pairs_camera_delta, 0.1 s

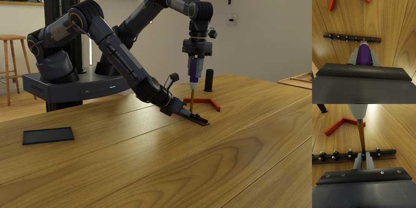R 116 33 1158, 65 38 65, 60 27 -75, 11. L 145 -115 1127, -6 95 30, 60 28 -75, 32. Base. Camera 397, 5 -95 -30

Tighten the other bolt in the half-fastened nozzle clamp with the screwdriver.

R: position x=+0 y=+2 z=+1 rotation rx=-0.1 ry=-0.1 rz=+0.2 grip=-3 | L: position x=+0 y=-2 z=-1 rotation rx=-0.1 ry=+0.1 rz=+0.0 grip=-32 | base forward=+0 left=+0 turn_left=+0.0
